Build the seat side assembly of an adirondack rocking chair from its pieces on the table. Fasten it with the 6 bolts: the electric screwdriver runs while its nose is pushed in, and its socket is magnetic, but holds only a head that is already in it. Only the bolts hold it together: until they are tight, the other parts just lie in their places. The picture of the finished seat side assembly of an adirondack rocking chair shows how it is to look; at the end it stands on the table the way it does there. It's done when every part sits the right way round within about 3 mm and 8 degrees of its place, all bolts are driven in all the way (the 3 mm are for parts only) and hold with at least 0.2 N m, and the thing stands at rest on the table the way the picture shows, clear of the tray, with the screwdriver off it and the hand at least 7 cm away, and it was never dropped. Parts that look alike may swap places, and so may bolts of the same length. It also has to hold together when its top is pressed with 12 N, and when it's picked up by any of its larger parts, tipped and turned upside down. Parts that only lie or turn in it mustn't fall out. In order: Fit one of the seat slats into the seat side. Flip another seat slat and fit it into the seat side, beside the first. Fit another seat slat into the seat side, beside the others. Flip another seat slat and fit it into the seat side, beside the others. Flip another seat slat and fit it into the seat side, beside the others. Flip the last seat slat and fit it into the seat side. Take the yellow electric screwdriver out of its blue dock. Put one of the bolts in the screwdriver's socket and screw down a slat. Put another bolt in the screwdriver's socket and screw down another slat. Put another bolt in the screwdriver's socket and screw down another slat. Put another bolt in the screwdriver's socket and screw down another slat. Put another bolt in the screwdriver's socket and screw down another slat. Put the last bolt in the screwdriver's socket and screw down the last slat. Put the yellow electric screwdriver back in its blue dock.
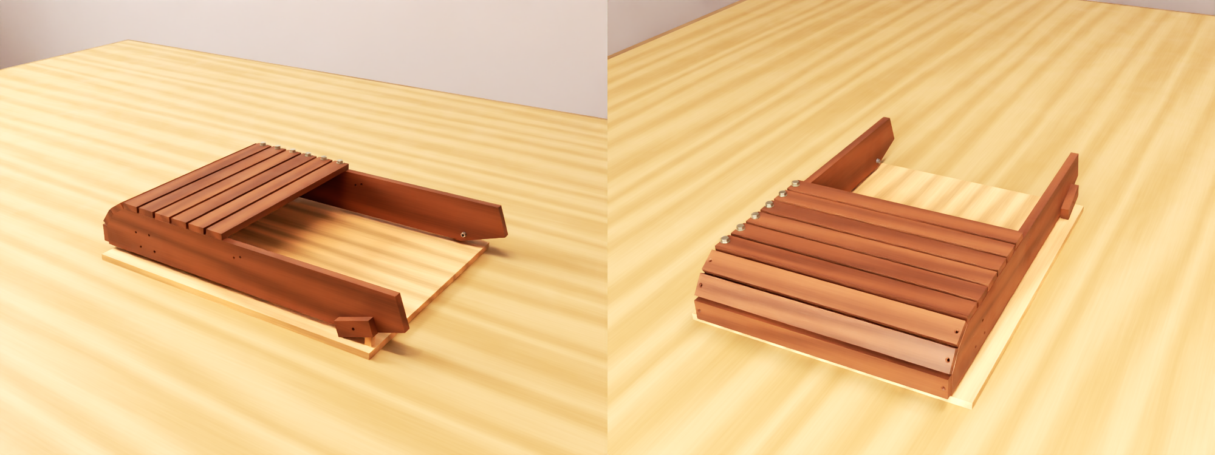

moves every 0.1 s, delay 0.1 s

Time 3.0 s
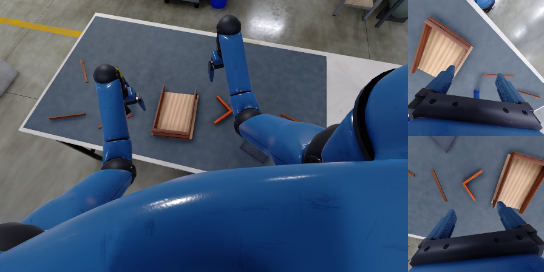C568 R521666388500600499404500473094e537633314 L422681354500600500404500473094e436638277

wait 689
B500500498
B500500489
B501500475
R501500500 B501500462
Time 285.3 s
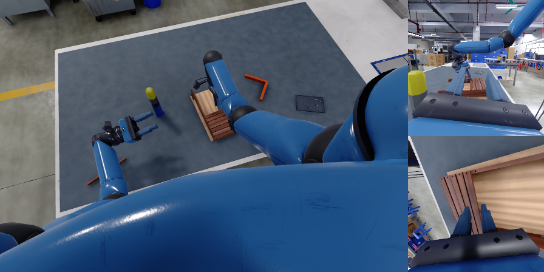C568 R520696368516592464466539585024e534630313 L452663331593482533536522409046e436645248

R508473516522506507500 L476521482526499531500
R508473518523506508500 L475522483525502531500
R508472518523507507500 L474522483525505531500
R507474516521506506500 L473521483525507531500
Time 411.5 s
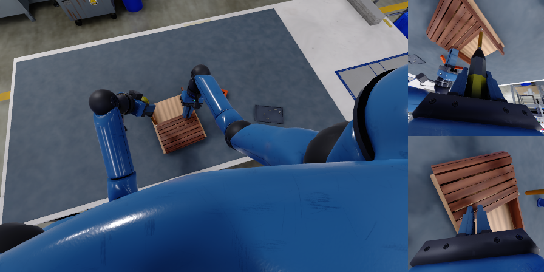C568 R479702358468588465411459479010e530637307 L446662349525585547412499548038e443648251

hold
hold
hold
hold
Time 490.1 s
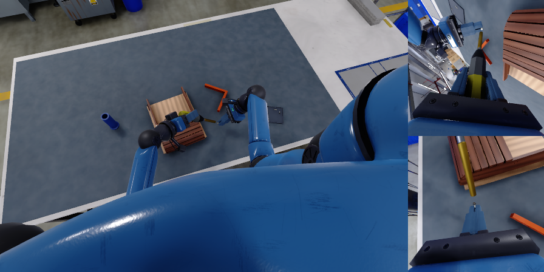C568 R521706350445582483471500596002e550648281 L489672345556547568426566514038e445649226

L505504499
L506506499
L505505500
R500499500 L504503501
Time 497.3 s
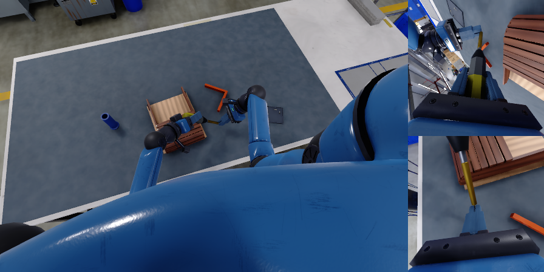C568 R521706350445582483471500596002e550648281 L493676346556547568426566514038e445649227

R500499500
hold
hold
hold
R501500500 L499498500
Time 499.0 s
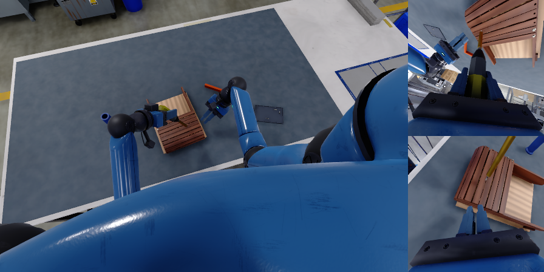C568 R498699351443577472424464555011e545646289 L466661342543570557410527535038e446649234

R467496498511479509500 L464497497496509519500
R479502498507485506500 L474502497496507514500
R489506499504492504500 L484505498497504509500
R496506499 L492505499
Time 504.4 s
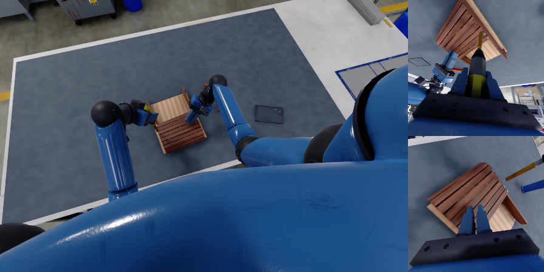C568 R482700350443574464418446518011e540643296 L449663341525585547412500548038e445649243

L500502499
L500501500
L500501500
hold
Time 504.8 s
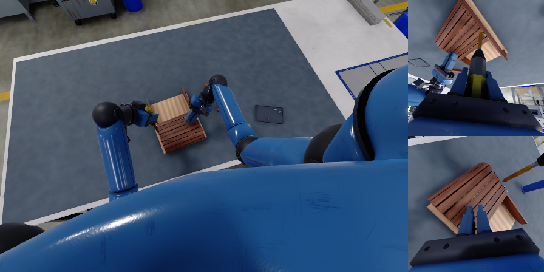C568 R482700350443574464418446518011e540643296 L449665341525585547412500548038e445649242

hold
L500499499
L500500500
hold
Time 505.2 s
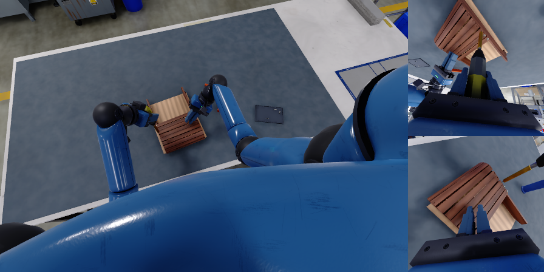C568 R482700350443574464418446518011e540643296 L449665341525585547412500548038e445649242

hold
L499499499
L500499498
L501499498
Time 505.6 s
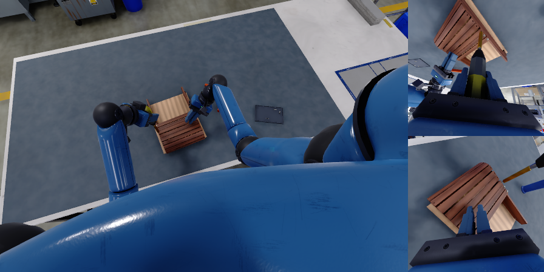C568 R482700350443574464418446518011e540643296 L449666341525585547412500548038e445649242

L502499499
hold
L501499500
L500499501
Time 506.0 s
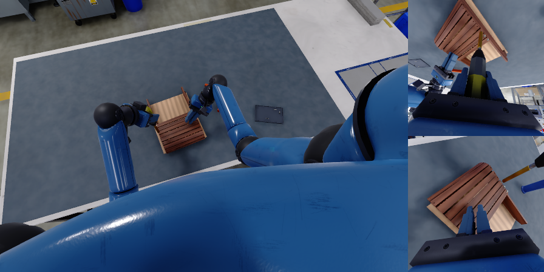C568 R482700350443574464418446518011e540643296 L450666341525585547412500548038e445649241

L499500500
hold
hold
L500499499
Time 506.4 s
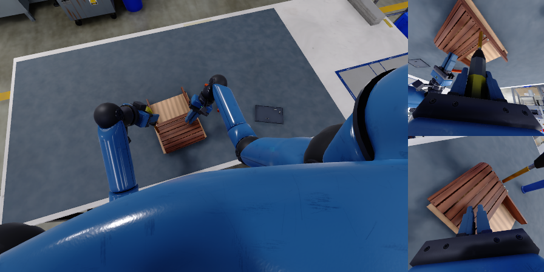C568 R482700350443574464418446518011e540643296 L449666341525585547412500548038e445649241

hold
hold
hold
hold
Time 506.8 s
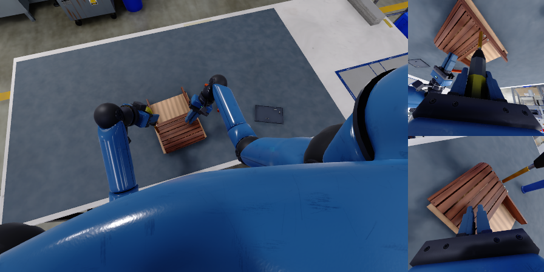C568 R482700350443574464418446518011e540643296 L449666341525585547412500548038e445649241

hold
hold
hold
hold
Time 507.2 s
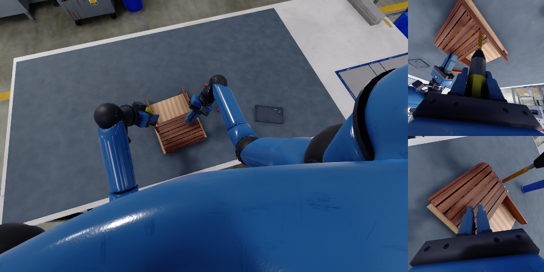C568 R482700350443574464418446518011e540643296 L449666341525585547412500548038e445649241

hold
hold
hold
hold
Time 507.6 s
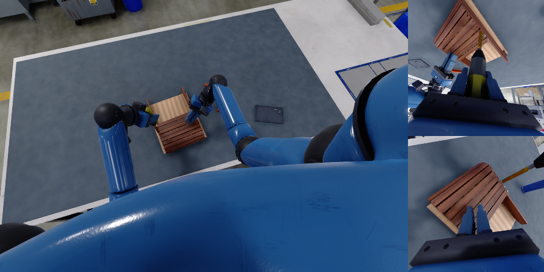C568 R482700350443574464418446518011e540643296 L449666341525585547412500548038e445649241

hold
L500499499
L501500499
hold
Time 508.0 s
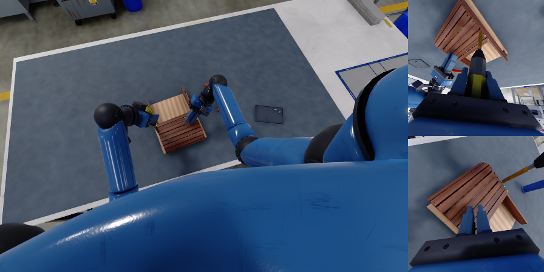C568 R482700350443574464418446518011e540643296 L449666341525585547412500548038e445649241

L500500500
L500500501
L499499500
L499499499
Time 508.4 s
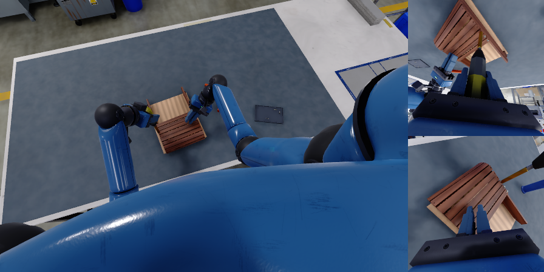C568 R482700350443574464418446518011e540643296 L450667341525585546412500548038e445649241

hold
L500499498
L501499498
hold
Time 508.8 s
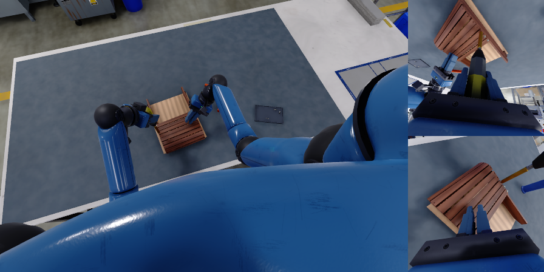C568 R482700350443574464418446518011e540643296 L449667341526585547412500548038e445649241

L501499500
hold
L501499501
L500499501
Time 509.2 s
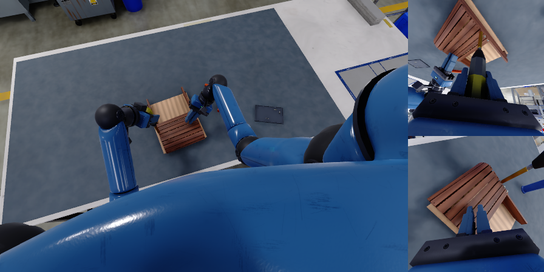C568 R482700350443574464418446518011e540643296 L450667341525585547412500548038e445649241

hold
L499499500
L499499499
hold
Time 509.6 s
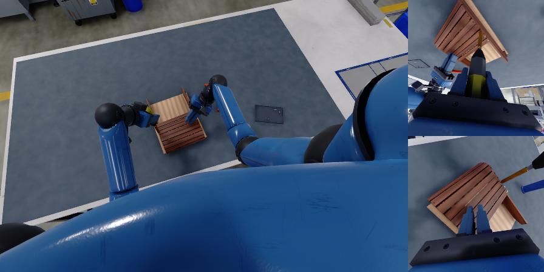C568 R482700350443574464418446518011e540643296 L450667341525585546412500548038e445649241

L500498499
L500499499
L501499499
hold
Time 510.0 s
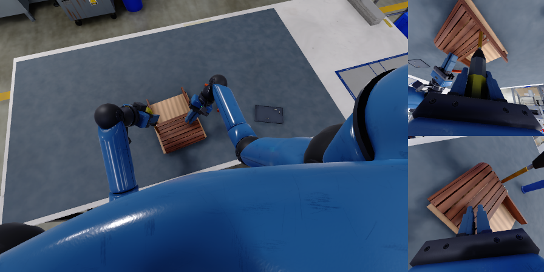C568 R482700350443574464418446518011e540643296 L450667341525585547412500548038e445649241

L501499500
hold
L500499500
hold
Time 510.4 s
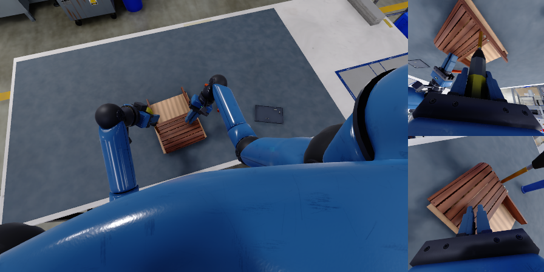C568 R482700350443574464418446518011e540643296 L450667341525585547412500548038e445649241

hold
hold
hold
hold
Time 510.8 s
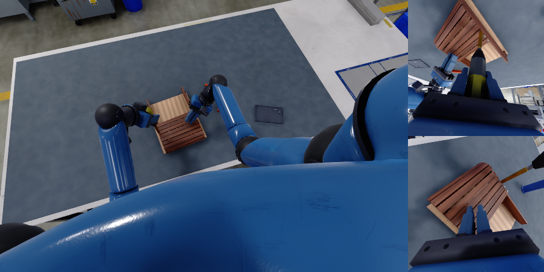C568 R482700350443574464418446518011e540643296 L450667341525585547412500548038e445649241

hold
hold
hold
hold
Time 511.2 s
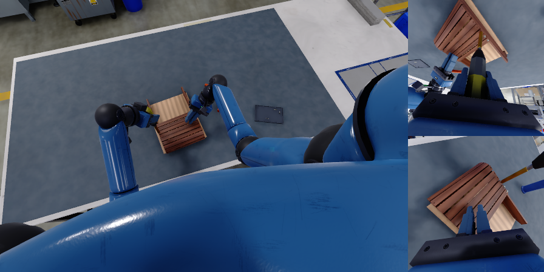C568 R482700350443574464418446518011e540643296 L450667341525585547412500548038e445649241

hold
hold
hold
hold
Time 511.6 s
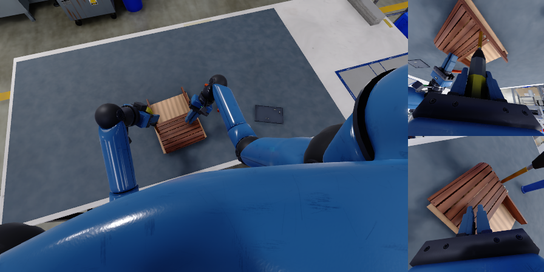C568 R482700350443574464418446518011e540643296 L450667341525585547412500548038e445649241

hold
hold
hold
hold
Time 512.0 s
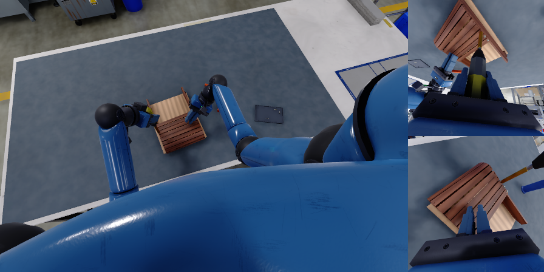C568 R482700350443574464418446518011e540643296 L450667341525585547412500548038e445649241

hold
hold
hold
hold
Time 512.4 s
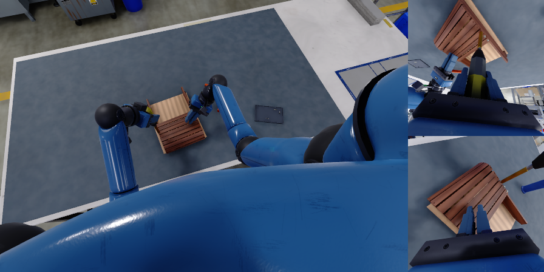C568 R482700350443574464418446518011e540643296 L450667341525585547412500548038e445649241

hold
hold
hold
hold
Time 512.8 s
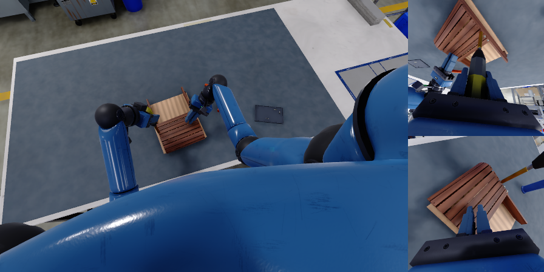C568 R482700350443574464418446518011e540643296 L450667341525585547412500548038e445649241

hold
hold
hold
hold
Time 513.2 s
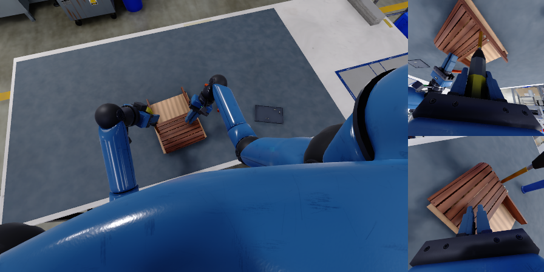C568 R482700350443574464418446518011e540643296 L450667341525585547412500548038e445649241

hold
hold
hold
hold
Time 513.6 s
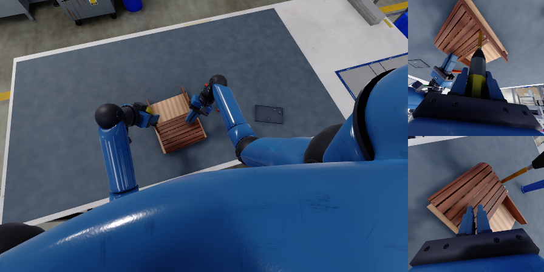C568 R482700350443574464418446518011e540643296 L450667341525585547412500548038e445649241

R500501500 L500500499
R500503500
R500503500 L500501500
R500503499
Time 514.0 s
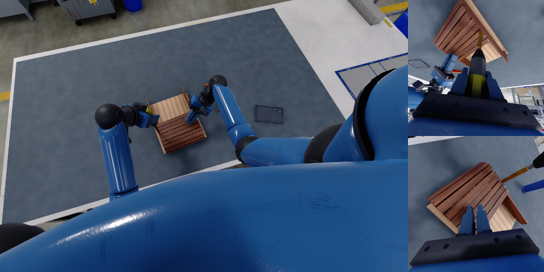C568 R482700350443574464418445518011e539643296 L450667341525585547412500548038e445649241

R500503500
R500502500
R500502500 L500502500
R500503500
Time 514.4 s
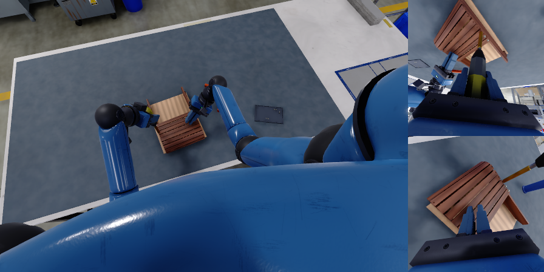C568 R482701350443574464418445518010e539643297 L450667341525585547412500548038e445649241

L500501500
R500502500
hold
hold
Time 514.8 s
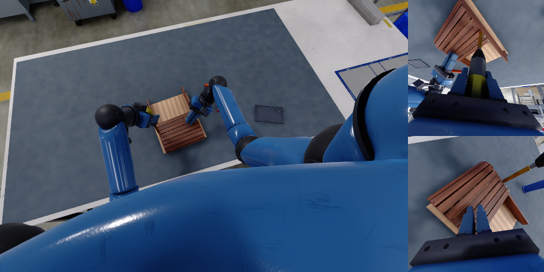C569 R480704346443574465418445518010e538646292 L448669337525585547412499548038e443652237

hold
hold
hold
hold
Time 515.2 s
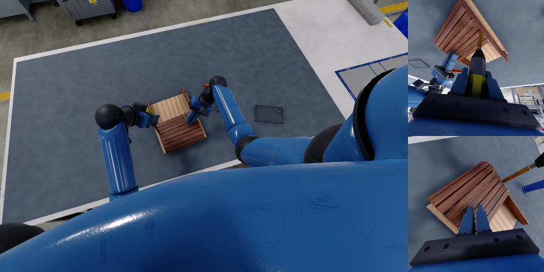C569 R480704346443574465418445518010e538646292 L448669337525585547412500548038e443652237

hold
hold
hold
hold
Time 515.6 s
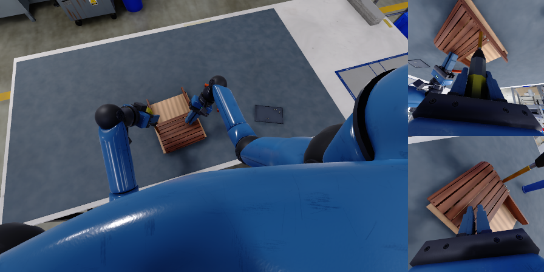C569 R481704346443574465418445518010e538646292 L448669337525585547412500548038e443652237

hold
hold
hold
hold
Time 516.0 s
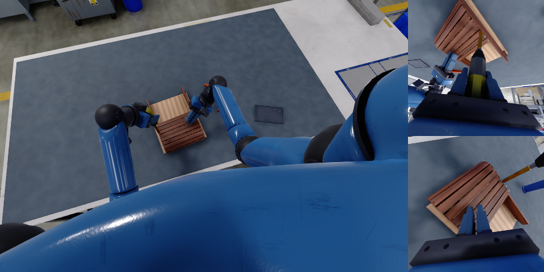C569 R480704346443574465418445518010e538646292 L448669337525585547412500548038e443652237

hold
hold
hold
hold
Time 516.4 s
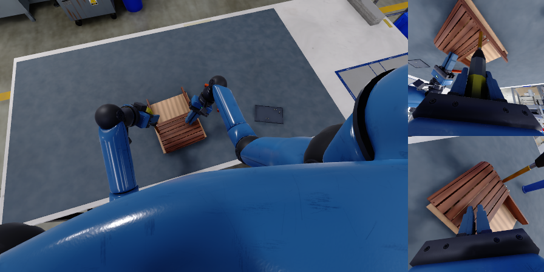C569 R480704346443574465418445518010e538646292 L448669337525585547412500548038e443652237

hold
hold
hold
hold
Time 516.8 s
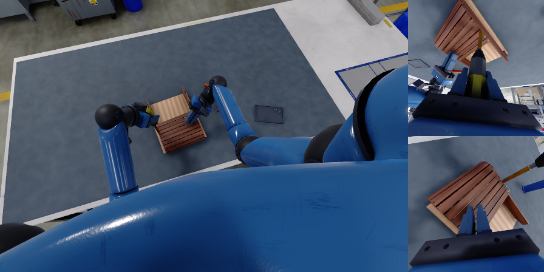C569 R480704346443574465418445518010e538646292 L448669337525585547412500548038e443652237

hold
hold
hold
L500502500
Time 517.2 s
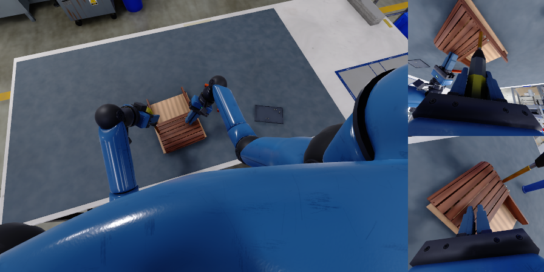C569 R480704346443574465418445518010e538646292 L448669337525585547412500548038e443652237

hold
L500502501
L500503501
hold
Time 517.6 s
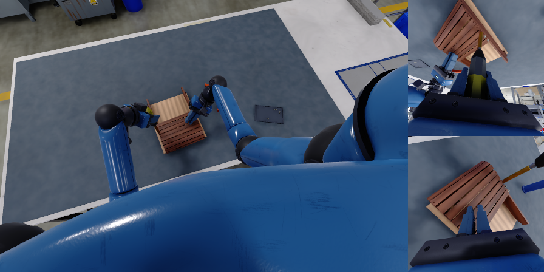C569 R480704346443574465418445518010e538646292 L448670337525585547412500548038e443652237

hold
hold
hold
hold
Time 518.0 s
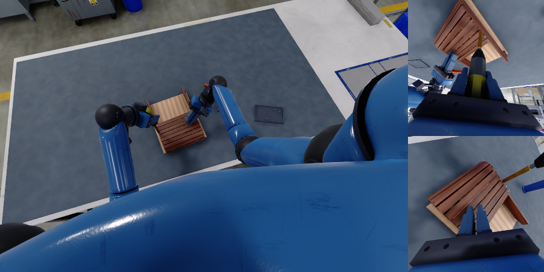C569 R480704346443574465418445518010e538646292 L448670337525585547412500548038e443652237

hold
L500503500
hold
hold
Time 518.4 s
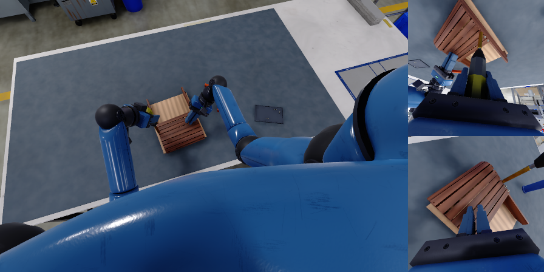C569 R480704346443574465418445518010e538646292 L448670337525585547412500548038e443652237

hold
hold
hold
L500503501
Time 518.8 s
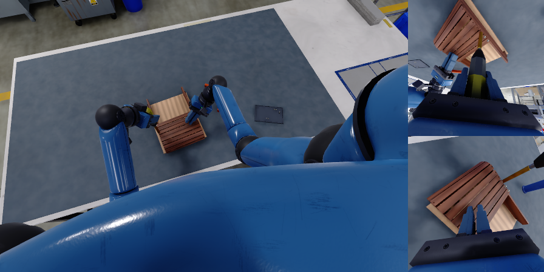C569 R480704346443574465418445518010e538646292 L448670337525585547412500548038e443652237

hold
hold
hold
hold
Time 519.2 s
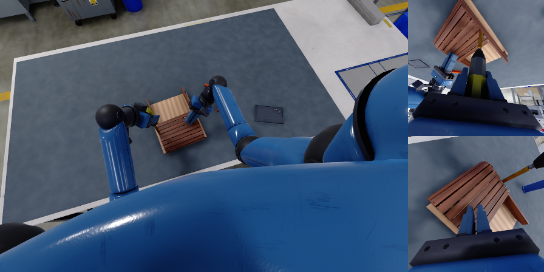C569 R480704346443574465418445518010e538646292 L448670337525585547412500548038e443652237

hold
hold
L500502500
hold
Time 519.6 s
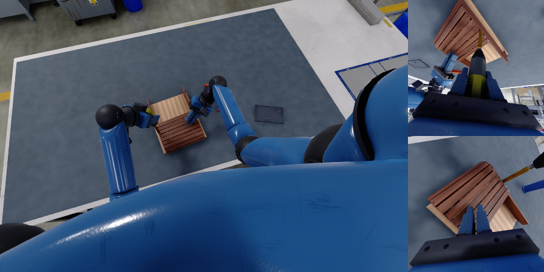C569 R480704346443574465418445518010e538646292 L448670337525585547412500548038e443652237

L500503500
hold
hold
R500503500
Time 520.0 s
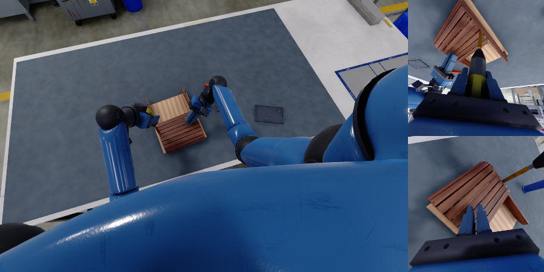C569 R480704346443574465418445518010e538646292 L448670337525585547412500548038e443652237

hold
R500502500
hold
hold
